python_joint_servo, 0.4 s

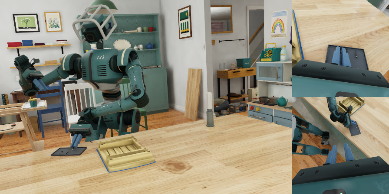R joints 45 52 -21 120 106 -96 135, 375 -173 303, 0 64 -77, 97 17 15, 24. L joints 51 30 -93 103 -6 -81 -80, 511 111 37, 83 13 -55, 16 -99 1, 6. Torso joints 387. Base. Camera 1469 937 447, -90 -40 -16, -39 92 -8
right.servo_j([0.794, 0.912, -0.358, 2.095, 1.842, -1.675, 2.361])
right.gripper.move(0.024)
left.servo_j([0.892, 0.523, -1.615, 1.806, -0.113, -1.415, -1.403])
left.gripper.move(0.006)
torso.move(0.387)
base.move(0.000, 0.000, 0.000)

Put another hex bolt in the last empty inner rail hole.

left.servo_j([0.999, 0.655, -1.429, 1.899, 0.448, -1.370, -1.596])
left.gripper.move(0.000)
